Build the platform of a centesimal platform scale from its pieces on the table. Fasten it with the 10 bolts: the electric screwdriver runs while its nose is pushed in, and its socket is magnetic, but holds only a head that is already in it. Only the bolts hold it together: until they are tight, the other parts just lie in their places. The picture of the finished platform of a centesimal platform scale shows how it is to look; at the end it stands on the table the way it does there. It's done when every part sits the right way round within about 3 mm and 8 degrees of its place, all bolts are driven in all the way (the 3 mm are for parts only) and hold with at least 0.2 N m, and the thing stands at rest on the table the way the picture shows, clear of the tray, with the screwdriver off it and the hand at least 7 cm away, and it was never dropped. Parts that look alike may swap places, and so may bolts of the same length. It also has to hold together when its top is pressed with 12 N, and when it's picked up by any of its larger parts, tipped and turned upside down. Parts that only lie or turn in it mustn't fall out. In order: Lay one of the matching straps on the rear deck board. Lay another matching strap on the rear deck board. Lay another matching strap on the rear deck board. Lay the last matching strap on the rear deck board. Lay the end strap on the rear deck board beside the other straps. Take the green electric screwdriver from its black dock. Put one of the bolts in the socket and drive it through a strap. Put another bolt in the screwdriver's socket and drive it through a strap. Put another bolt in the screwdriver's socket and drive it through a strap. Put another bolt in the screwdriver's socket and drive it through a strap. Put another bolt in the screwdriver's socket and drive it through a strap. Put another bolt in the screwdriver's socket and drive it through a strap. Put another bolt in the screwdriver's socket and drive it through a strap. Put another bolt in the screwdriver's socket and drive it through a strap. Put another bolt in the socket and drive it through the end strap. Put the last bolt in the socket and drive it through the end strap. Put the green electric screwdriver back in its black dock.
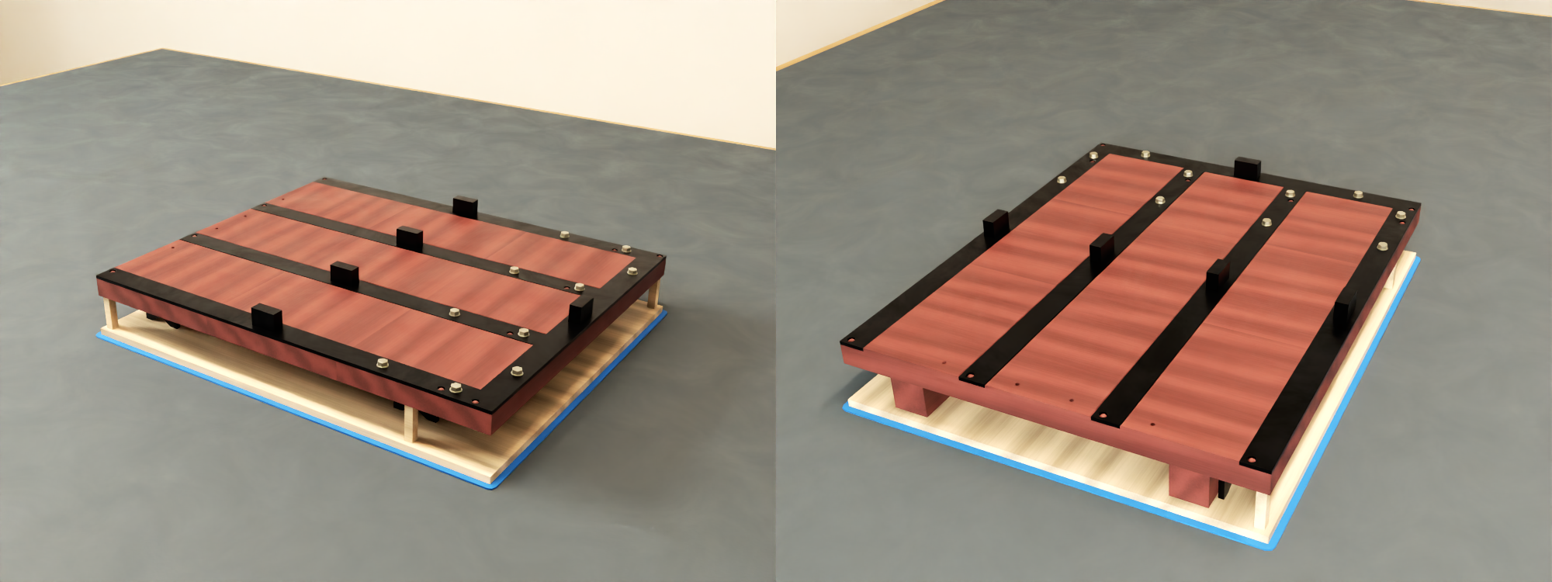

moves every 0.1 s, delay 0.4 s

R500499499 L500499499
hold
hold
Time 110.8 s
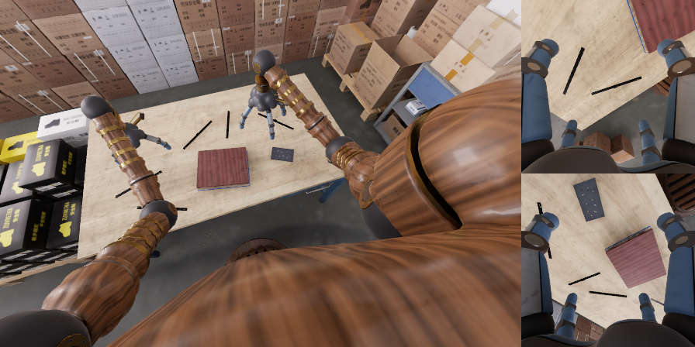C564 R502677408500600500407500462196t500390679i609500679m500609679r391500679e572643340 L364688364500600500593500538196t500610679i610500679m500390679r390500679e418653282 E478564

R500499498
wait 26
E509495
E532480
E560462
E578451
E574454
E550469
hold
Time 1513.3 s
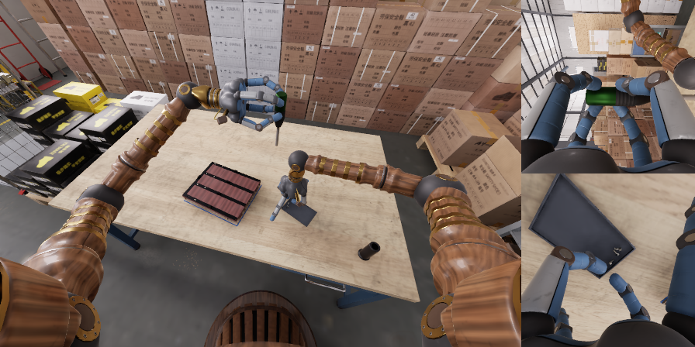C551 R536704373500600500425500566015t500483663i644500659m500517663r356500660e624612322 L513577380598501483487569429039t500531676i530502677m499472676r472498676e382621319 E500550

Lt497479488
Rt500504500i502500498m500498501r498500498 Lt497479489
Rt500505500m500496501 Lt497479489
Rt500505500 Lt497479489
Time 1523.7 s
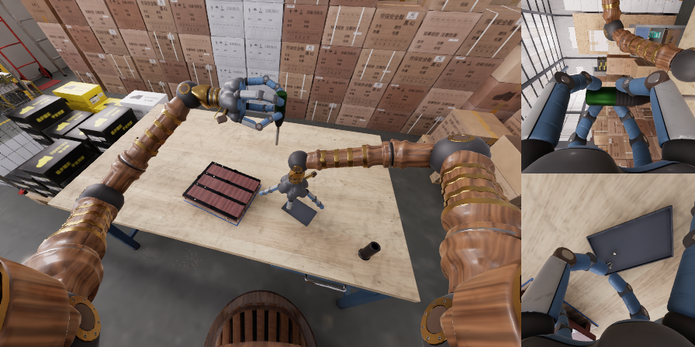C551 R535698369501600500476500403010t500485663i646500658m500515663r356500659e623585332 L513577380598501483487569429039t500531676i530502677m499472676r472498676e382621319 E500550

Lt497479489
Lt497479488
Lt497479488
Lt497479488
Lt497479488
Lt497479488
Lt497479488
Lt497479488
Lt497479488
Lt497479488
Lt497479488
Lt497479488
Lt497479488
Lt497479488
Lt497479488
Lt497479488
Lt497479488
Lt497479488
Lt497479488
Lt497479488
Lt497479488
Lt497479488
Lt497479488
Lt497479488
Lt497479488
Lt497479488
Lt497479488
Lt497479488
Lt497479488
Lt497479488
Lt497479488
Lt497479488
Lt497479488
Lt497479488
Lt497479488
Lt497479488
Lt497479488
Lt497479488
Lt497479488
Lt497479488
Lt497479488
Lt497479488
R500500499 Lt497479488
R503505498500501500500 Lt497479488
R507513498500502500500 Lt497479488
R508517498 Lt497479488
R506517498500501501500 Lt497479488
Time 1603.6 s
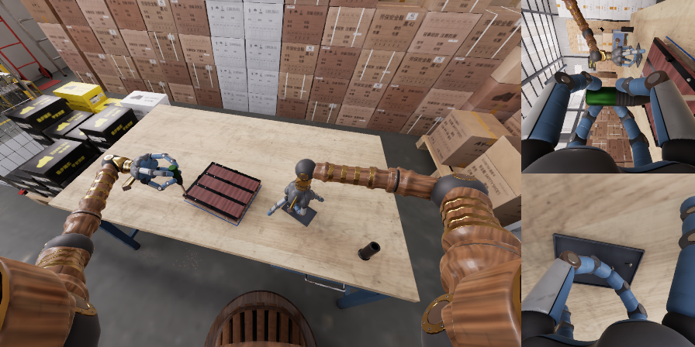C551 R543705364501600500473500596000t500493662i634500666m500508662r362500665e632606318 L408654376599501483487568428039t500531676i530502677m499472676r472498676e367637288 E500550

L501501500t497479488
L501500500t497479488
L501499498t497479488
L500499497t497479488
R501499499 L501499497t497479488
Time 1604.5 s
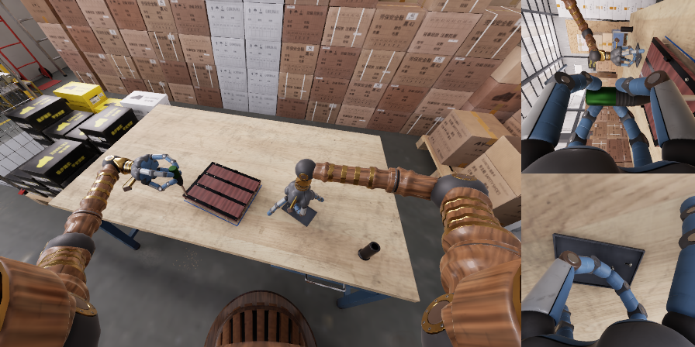C551 R543705364501600500473500596000t500493662i634500666m500508662r362500665e632606318 L408655376599501483487568428039t500531676i530502677m499472676r472498676e367637288 E500550

L501499497t497479488
L502499498t497479488m519531480
L502499500t497479488
L501499500t497479488
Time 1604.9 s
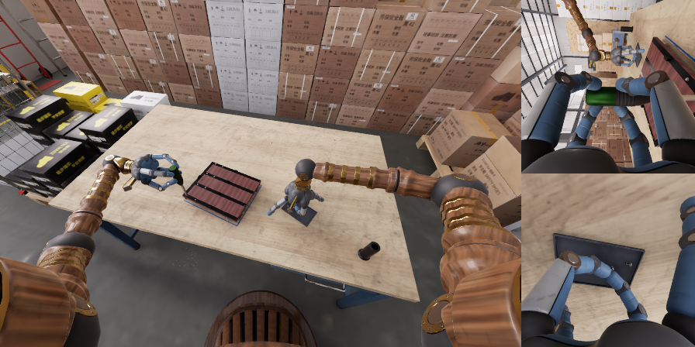C551 R543705364501600500473500596000t500493662i634500666m500508662r362500665e632606318 L408655376599501483487568428039t500531676i530502677m499472676r472498676e367637288 E500550

Rm500497498 L499499498t497479489
L501499497t497479489
L503499498t497479489
L502499500t497479489
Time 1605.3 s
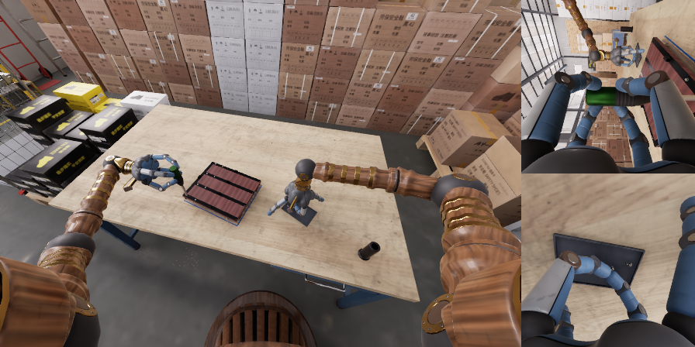C551 R543705365501600500473500596000t500493662i634500666m500508662r362500665e632606318 L409655376599501483487568428039t500530676i530502677m499472677r472498676e367637288 E500550

L500499501t497479489
L500499499t497479488
L501499496t497479488
L502499497t497479488e499497502
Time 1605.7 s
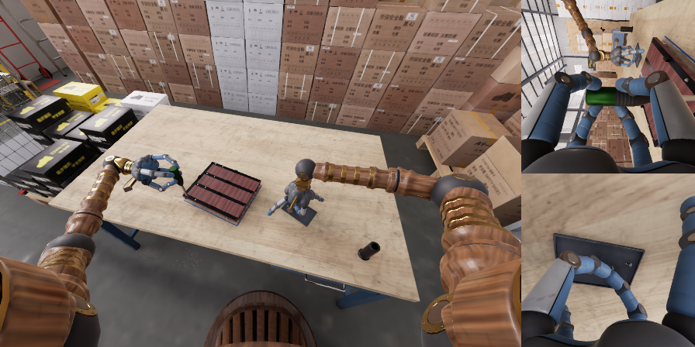C551 R543705365501600500473500596000t500492662i634500666m500508662r362500665e632606319 L409655376599501483487568428039t500530676i530502677m499472677r472498676e368637288 E500550

L502499501t497479489
L500499501t497479489
L499499498t497479489
L500499497t497479489
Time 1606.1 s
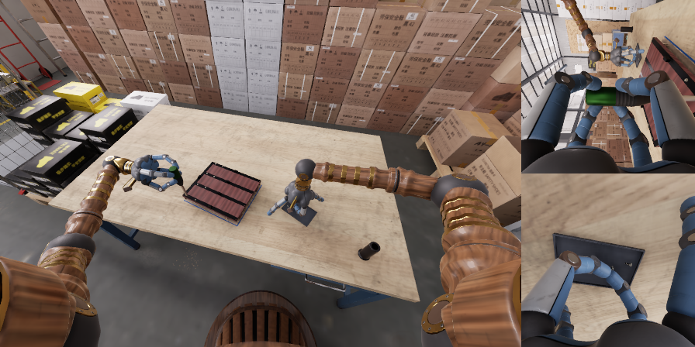C551 R543705365501600500473500596000t500492662i634500666m500508662r362500665e632606318 L408655376599501483487568428039t500530676i530502677m499472677r472498676e367637288 E500550

L503499497t497479488
L503500498t497479488
L501500500t497479488
L500500500t497479489
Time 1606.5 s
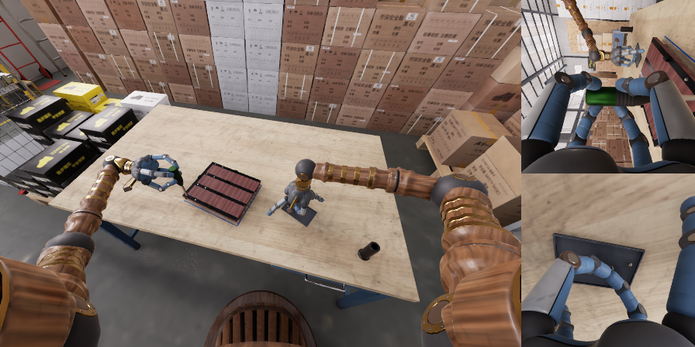C551 R543705365500600500473500596000t500492662i634500666m500508662r362500665e631606318 L408655376599501483487568428039t500530676i530502677m499472677r472498676e367636288 E500550

Lt497479489
Lt497479489
Lt497479488
Lt497479488
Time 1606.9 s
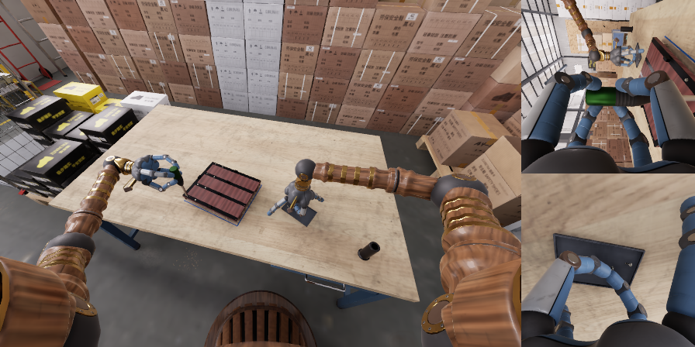C551 R543705365501600500473500596000t500492662i634500666m500508662r362500665e631606319 L408656376599501483487568428039t500530676i530502677m499472677r472498676e367637289 E500550

L501500499t497479488
Lt497479489
Lt497479489
Lt497479488m519531479
Lt497479488
Lt497479489
